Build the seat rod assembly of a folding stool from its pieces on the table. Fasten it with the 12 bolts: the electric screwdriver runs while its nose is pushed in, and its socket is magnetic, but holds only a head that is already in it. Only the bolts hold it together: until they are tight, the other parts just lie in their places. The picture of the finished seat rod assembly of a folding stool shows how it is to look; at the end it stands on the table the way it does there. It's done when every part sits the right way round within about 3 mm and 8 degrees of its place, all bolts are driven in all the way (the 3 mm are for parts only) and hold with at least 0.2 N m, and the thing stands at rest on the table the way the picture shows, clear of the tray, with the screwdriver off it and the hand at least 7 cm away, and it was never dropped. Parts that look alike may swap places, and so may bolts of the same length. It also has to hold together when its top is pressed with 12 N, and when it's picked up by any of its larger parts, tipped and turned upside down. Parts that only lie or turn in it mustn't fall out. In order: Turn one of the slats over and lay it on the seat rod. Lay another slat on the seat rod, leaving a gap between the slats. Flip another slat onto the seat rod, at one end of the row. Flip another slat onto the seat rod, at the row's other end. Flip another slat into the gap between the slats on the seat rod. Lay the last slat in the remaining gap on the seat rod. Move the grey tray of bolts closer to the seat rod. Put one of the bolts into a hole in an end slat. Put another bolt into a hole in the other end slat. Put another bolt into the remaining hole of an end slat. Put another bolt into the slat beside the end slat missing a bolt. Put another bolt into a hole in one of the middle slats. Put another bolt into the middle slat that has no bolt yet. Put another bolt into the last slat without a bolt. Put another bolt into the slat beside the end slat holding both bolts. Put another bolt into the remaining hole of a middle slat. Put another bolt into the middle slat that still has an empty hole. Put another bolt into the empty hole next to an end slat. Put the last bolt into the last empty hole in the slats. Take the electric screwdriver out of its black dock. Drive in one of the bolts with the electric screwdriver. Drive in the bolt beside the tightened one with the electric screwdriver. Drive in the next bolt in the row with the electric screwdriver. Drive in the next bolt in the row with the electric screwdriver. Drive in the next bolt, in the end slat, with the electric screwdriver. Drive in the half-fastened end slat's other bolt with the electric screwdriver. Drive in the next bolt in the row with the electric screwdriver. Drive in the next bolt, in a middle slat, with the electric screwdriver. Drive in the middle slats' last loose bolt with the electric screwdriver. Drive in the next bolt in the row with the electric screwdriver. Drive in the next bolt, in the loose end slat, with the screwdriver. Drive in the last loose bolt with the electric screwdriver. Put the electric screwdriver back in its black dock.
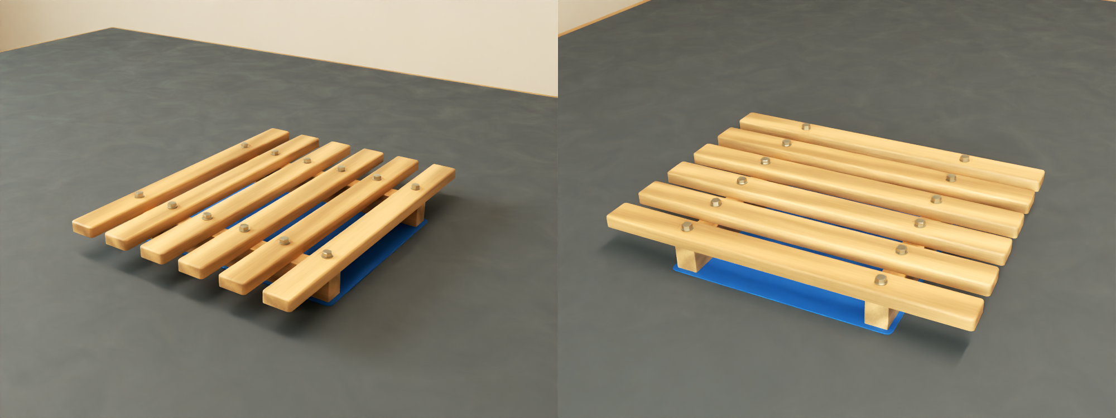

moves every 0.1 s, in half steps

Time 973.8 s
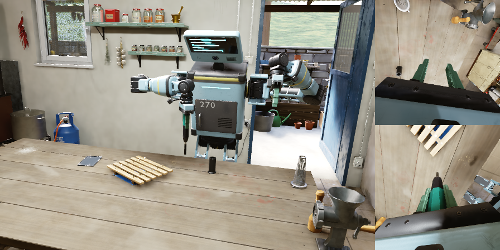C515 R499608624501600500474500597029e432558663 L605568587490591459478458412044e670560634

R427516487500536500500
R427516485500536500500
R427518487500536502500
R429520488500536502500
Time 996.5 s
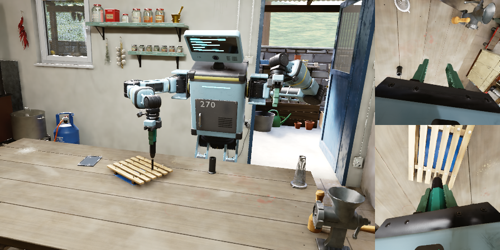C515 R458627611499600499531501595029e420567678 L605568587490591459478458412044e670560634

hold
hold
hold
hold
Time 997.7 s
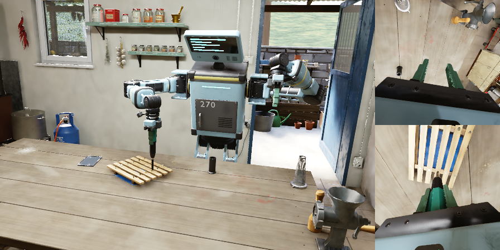C515 R458627611499600499531502595029e420567678 L605568587490591459478458412044e670560634

hold
hold
hold
hold
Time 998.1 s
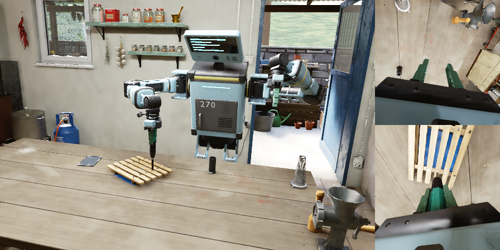C515 R458627611499600499531501595029e420567678 L605568587490591459478458412044e670560634

hold
hold
hold
hold
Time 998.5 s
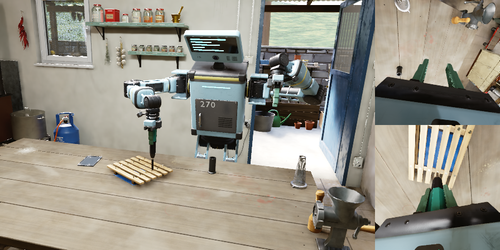C515 R458627611499600499531502595029e420567678 L605568587490591459478458412044e670560634

hold
hold
hold
hold
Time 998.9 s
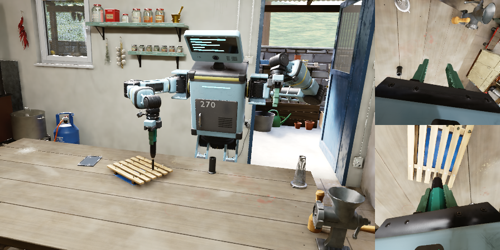C515 R458627611500600499531501595029e420567678 L605568587490591459478458412044e670560634

hold
hold
hold
hold
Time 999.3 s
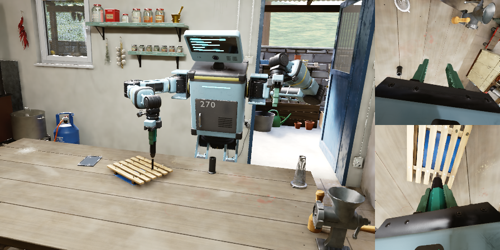C515 R458627612501600501531499595029e420567678 L605568587490591459478458412044e670560634

hold
hold
hold
hold
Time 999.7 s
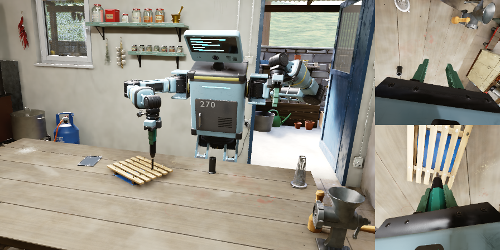C515 R458627612501600501531499595029e420567678 L605568587490591459478458412044e670560634

hold
hold
hold
hold
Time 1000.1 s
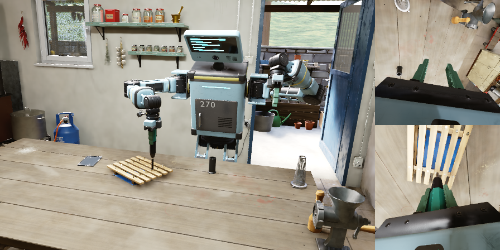C515 R458627611501600501531499595029e420567678 L605568587490591459478458412044e670560634

hold
hold
hold
hold
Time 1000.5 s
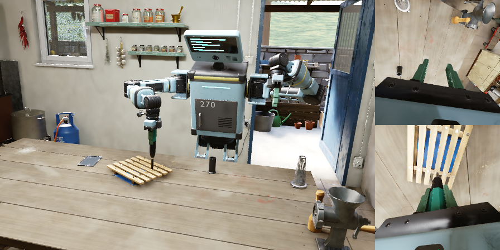C515 R458627612500600501531499595029e420567678 L605568587490591459478458412044e670560634

hold
hold
hold
hold
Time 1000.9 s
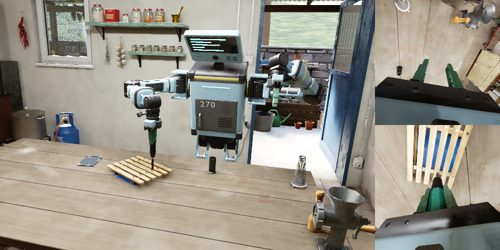C515 R458627611501600501531499595029e420567678 L605568587490591459478458412044e670560634

hold
hold
hold
hold
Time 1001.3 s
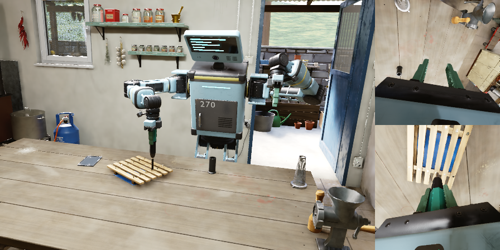C515 R458627611500600501531499595029e420567678 L605568587490591459478458412044e670560634

hold
hold
hold
hold
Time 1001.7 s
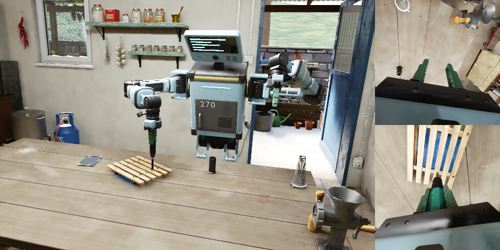C515 R458627611501600501531499595029e420567678 L605568587490591459478458412044e670560634

hold
hold
hold
hold
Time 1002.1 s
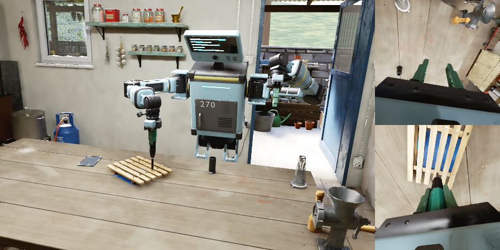C515 R458627611500600501531499595029e420567678 L605568587490591459478458412044e670560634

hold
hold
hold
hold
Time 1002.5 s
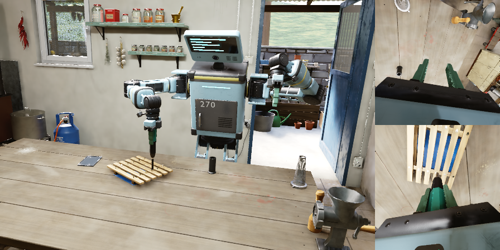C515 R458627611501600501531499595028e420567678 L605568587490591459478458412044e670560634

hold
hold
hold
hold
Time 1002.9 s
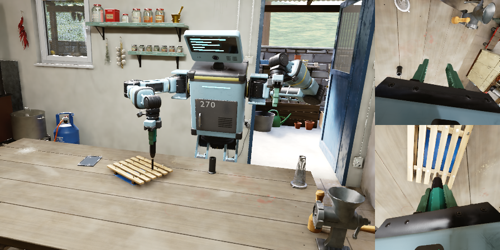C515 R458627611500600500531500595029e420567678 L605568587490591459478458412044e670560634

hold
hold
hold
hold
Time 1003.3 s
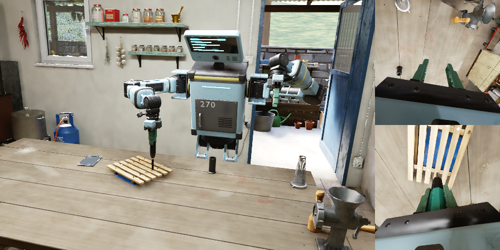C515 R458627611500600499531501595029e420567678 L605568587490591459478458412044e670560634

hold
hold
hold
R497522496
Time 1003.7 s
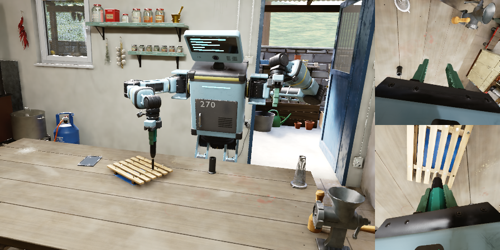C515 R458627611500600500531500595029e420567678 L605568587490591459478458412044e670560634

R494520503
hold
hold
hold
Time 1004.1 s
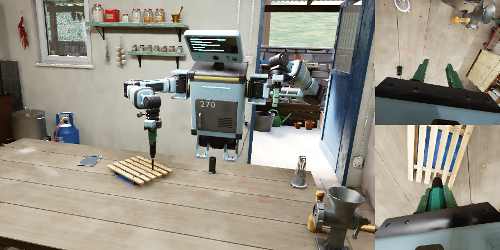C515 R458627611500600499531501595029e420567678 L605568587490591459478458412044e670560634

hold
hold
R502520498
hold
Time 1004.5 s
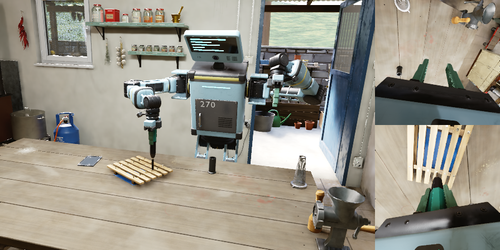C515 R458627611500600500531500595029e420567678 L605568587490591459478458412044e670560634

hold
hold
hold
hold
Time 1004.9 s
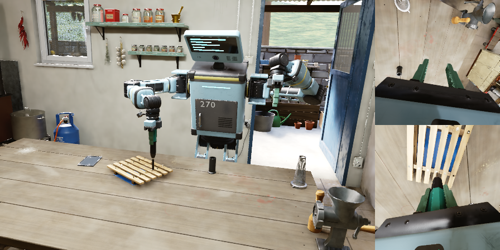C515 R458627611501600500531500595029e420567678 L605568587490591459478458412044e670560634

hold
hold
hold
hold
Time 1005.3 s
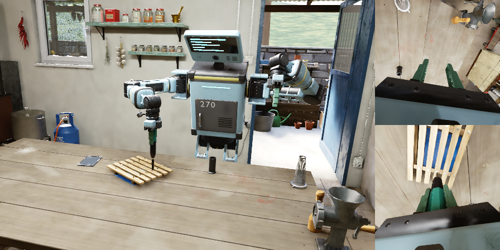C515 R458627611500600499531501595029e420567678 L605568587490591459478458412044e670560634

hold
hold
hold
hold
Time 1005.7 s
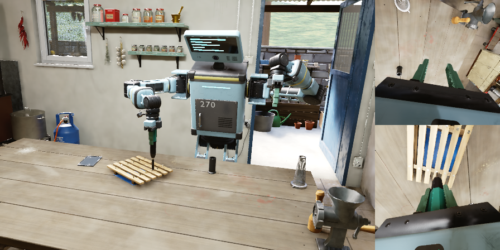C515 R458627611500600499531500595029e420567678 L605568587490591459478458412044e670560634

R496516503
R501512504
R502504498
R498496498
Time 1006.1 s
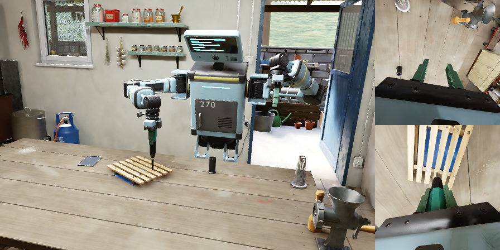C515 R458627611500600500531500595029e420567678 L605568587490591459478458412044e670560634

R500486502
R502476502
R504472499
R506480499
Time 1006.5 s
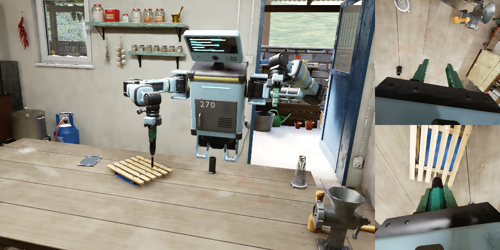C515 R458623611500600500531500595029e420565678 L605568587490591459478458412044e670560634

R508488499
R506494499
R504500499
R504504499
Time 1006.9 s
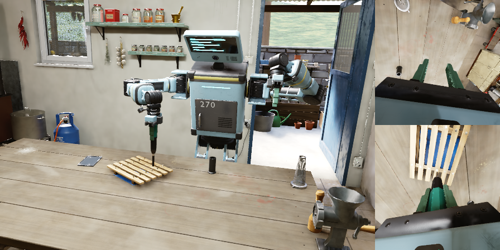C515 R459621611500600500531500595029e420564677 L605568587490591459478458412044e670560634

R502504500
hold
R500500500
hold
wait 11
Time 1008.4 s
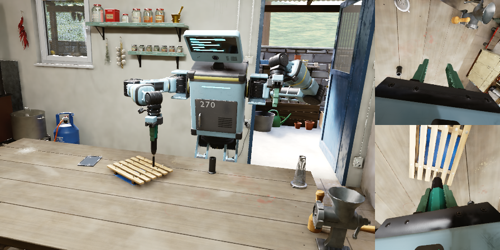C515 R460622611500600500531500595029e420565677 L605568587490591459478458412044e670560634

hold
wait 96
R498502502
R494506503
R490510503
